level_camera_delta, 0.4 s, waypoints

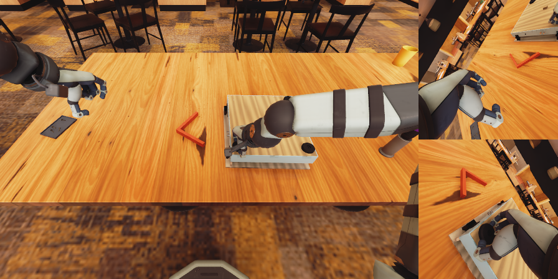R 94 480 366, 0 100 0, -21 0 98, 21, tips 14 16 90, 14 61 90, 5 37 53, -9 36 47. L -271 288 343, 1 100 0, -26 0 -97, 31, tips 13 -9 91, 13 -69 92, 5 -36 62, -8 -34 55. Base. Head 0 50. Camera 551, 0 77 64, 100 0 0

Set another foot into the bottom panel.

R500501500500500500515t496490501i498513501m500498506r500498505 L500500500500500500501t499500500i500499499m500500500r500500500 B500500500
